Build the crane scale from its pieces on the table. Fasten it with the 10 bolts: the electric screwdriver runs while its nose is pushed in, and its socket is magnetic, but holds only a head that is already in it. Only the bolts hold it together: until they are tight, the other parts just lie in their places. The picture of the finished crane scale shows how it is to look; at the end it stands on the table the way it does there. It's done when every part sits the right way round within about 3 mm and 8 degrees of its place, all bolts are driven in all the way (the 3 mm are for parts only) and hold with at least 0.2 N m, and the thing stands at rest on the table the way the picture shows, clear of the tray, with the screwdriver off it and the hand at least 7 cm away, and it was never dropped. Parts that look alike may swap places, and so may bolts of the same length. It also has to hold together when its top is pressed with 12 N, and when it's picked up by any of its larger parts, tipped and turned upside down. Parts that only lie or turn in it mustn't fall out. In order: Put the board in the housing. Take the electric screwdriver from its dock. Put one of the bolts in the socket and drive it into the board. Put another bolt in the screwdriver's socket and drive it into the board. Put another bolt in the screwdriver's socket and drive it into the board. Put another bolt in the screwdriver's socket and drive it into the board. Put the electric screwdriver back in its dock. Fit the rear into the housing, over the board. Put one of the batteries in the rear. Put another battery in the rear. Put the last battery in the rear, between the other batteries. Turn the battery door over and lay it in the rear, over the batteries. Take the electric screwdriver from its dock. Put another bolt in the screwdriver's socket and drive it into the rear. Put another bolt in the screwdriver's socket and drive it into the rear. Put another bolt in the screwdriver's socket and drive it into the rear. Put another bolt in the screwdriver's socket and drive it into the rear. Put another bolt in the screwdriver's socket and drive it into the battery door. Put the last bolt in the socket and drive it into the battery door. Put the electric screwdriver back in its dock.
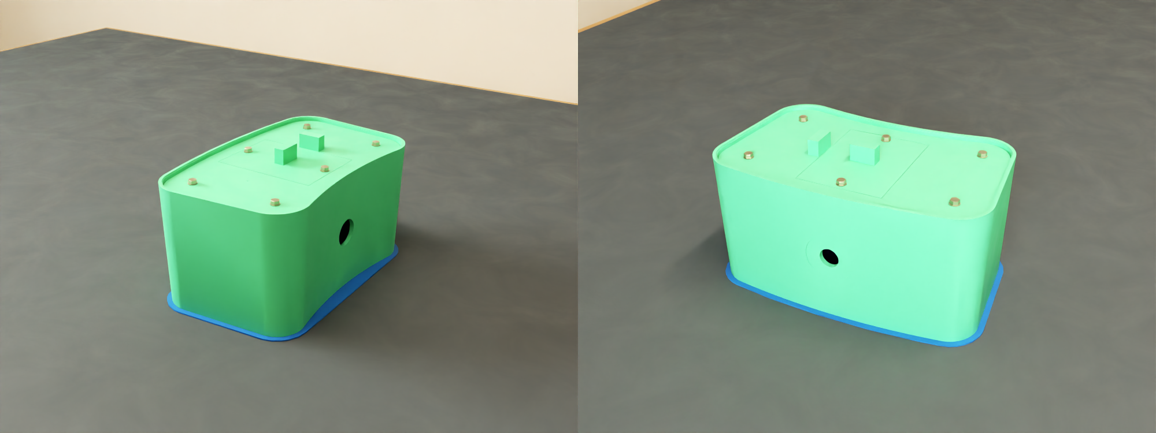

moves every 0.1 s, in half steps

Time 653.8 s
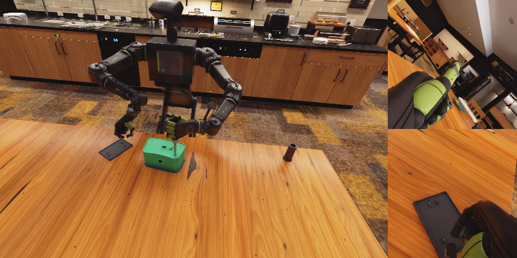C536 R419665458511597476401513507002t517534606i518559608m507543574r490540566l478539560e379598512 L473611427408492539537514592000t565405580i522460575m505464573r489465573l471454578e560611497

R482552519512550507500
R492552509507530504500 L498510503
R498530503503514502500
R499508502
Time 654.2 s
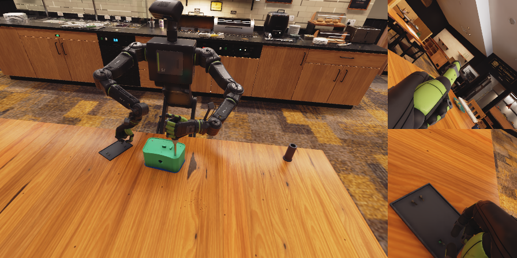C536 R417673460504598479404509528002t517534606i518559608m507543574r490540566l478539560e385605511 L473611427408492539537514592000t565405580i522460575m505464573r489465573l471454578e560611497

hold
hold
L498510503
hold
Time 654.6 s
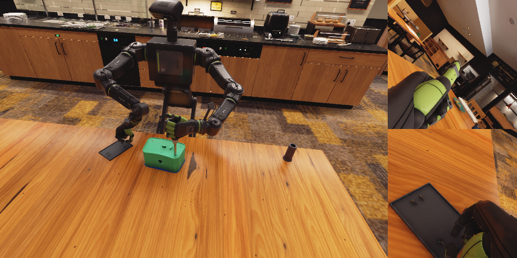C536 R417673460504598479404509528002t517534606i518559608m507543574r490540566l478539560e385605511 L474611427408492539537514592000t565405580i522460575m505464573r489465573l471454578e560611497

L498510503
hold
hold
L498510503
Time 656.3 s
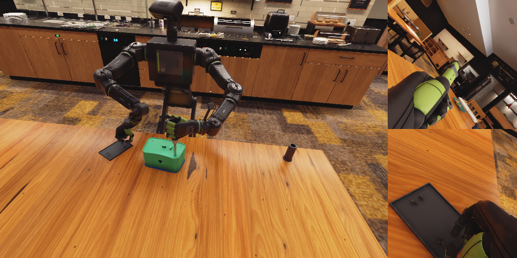C536 R417673460504598479404509528002t517534606i518559608m507543574r490540566l478539560e385605511 L473611427408492539537514592000t565404580i522460575m505464573r489465573l471454578e560611497

hold
hold
L499506502502500501500
L499492502501500498500
L500458504
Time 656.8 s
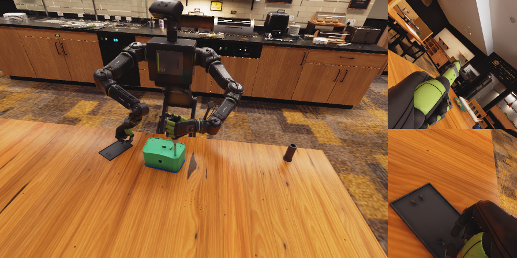C536 R417674460504598480404509528002t517534606i518559608m507543574r490540566l478539560e385605511 L473610427408493539538513592000t565405580i522460575m505464573r489465573l471454578e560610497

L501434505
L503442506
hold
hold
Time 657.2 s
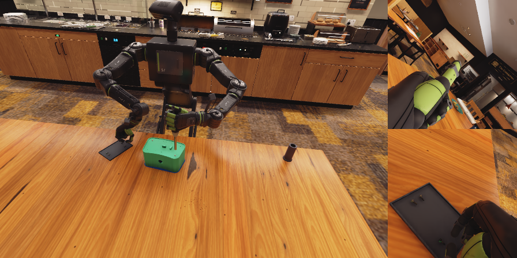C536 R417673460504598479404509528002t517534606i518559608m507543574r490540566l478539560e385605511 L474601428408492539537513592000t565405580i522460575m505464573r489465573l471454578e563606497

hold
hold
hold
L498496503
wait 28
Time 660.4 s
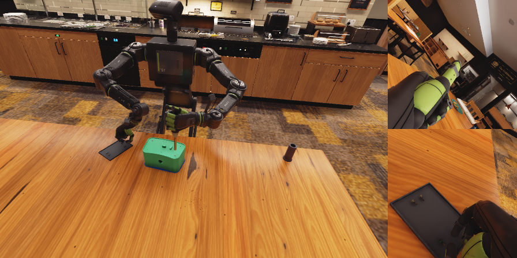C536 R417673460504598480404509528002t517534606i518559608m507543574r490540566l478539560e385605511 L474601427408492539537513592000t565405580i522460575m505464573r489465573l471454578e563606497

R498502499498500499500e504494498
R497506498498502499500
R497506498
R497506498
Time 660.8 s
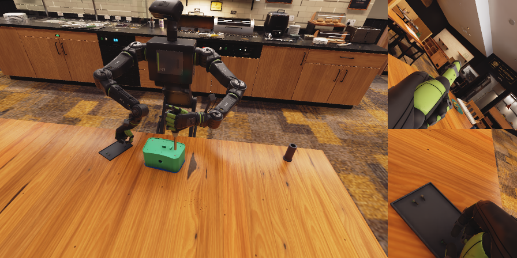C536 R417675459504598479405510528002t517534606i518559608m507543574r490540566l478539560e386604511 L474601427408492539537513592000t565405580i522460575m505464573r489465573l471454578e563606497

R497506498
R497508501
R501508503
R501508503
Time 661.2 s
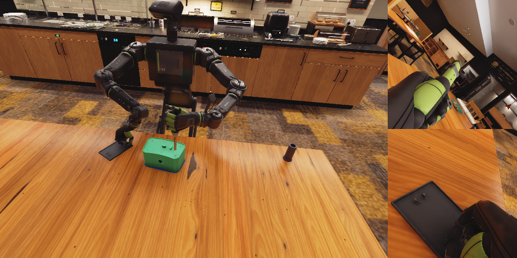C536 R416677459504598479405510528002t517534606i518559608m507543574r490540566l478539560e386606511 L474601428408492539537513592000t565405580i522460575m505464573r489465573l471454578e563606497

R499508502
R498506503
R500504504
R500504504
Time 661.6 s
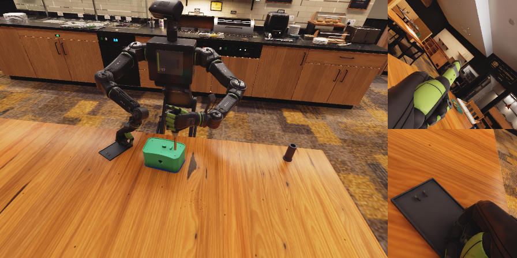C536 R416679459504598479405510528002t517534606i518559608m507543574r490540566l478539560e387607511 L474601427408492539537513592000t565405580i522460575m505464573r489465573l471454578e563606497

R499506502
R499498502
hold
hold
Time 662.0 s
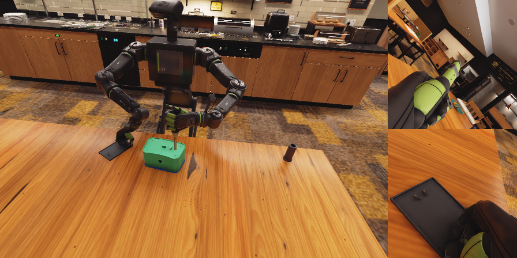C536 R417679459504598479405510528002t517534606i518559608m507543574r490540566l478539560e387607511 L474601427408492539537513592000t565405580i522460575m505464573r489465573l471454578e563606497

hold
hold
Ri499501500
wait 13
R497498501
R497500498t500502500i500498500
Rt500505500i500495500
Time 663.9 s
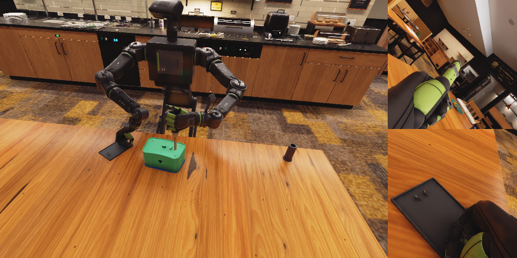C536 R416679459504598479405510528002t517534606i518559608m507543574r490540566l478539560e387607511 L474601428408492539537513592000t565405580i522460575m505464573r489465573l471454578e563606497

hold
Ri500495500
Ri500495500
Rt500501500
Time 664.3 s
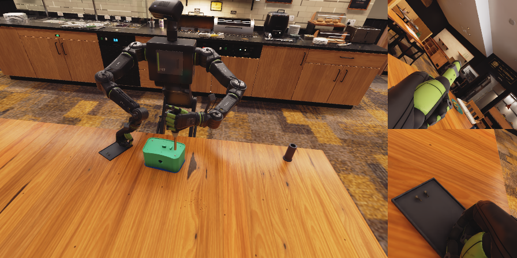C536 R416679458504598479405510528000t517539606i519553608m507543574r490540566l478539560e387607511 L474601427408492539537513592000t565405580i522460575m505464573r489465573l471454578e563606497

Rt500503500i500497500
Rt500499500i500499500
R499500502t500500499i500499499m500500499r500500499l500500498
Rm500500498r500500498
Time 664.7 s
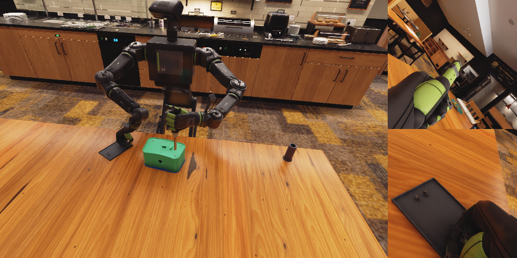C536 R416679458504598479405510528000t517539606i519552608m507543573r490540566l478539560e387607511 L474601428408492539537513592000t565405580i522460575m505464573r489465573l471454578e563606497

Rt500502499i500498499r500500497l501501498
Rm500500498l501501498
hold
Rl500500499
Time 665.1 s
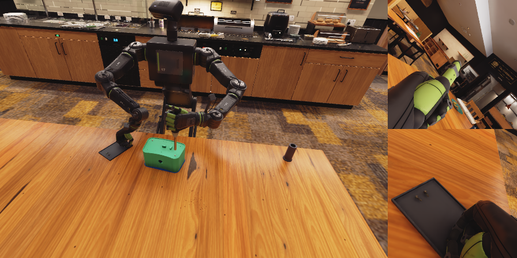C536 R416679458504598479405510528000t517539606i519552608m507543571r490540563l479540557e387607511 L474601428408492539537513592000t565405580i522460575m505464573r489465573l471454578e563606497

hold
hold
hold
hold
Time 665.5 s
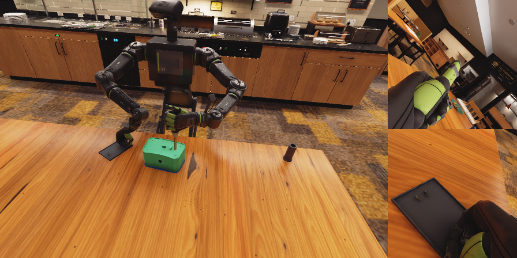C536 R416679458504598479405510528000t517539606i519552608m507543571r490540563l479540557e387607511 L474601428408492539537513592000t565405580i522460575m505464573r489465573l471454578e563606497

hold
hold
hold
hold
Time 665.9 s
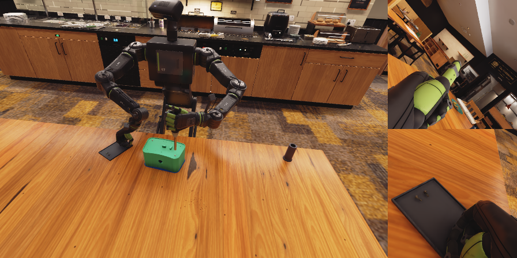C536 R416679458504598479405510528000t517539606i519552608m507543571r490540563l479540557e387607511 L474601428408492539537513592000t565405580i522460575m505464573r489465573l471454578e563606497

hold
hold
hold
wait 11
Rt501502500
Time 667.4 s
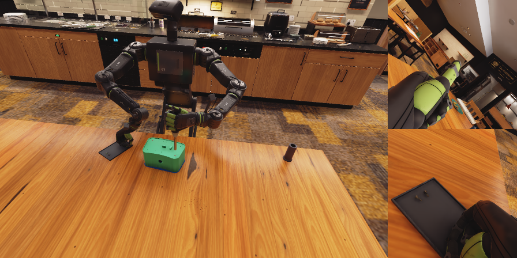C536 R416679458504598479405510528000t517539606i519552608m507543571r490540563l479540557e387607511 L474601428408492539537513592000t565405580i522460575m505464573r489465573l471454578e563606497

hold
hold
Rt500502499
hold
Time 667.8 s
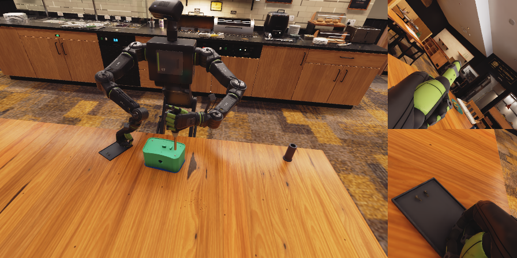C536 R416679458504598479405510528000t518539607i519552608m507543571r490540563l479540557e387607511 L474601428408492539537513592000t565405580i522460575m505464573r489465573l471454578e563606497

hold
hold
hold
R499486502501500498500 L490494513497502501500
R497458501503498495500 L472490532496506507500
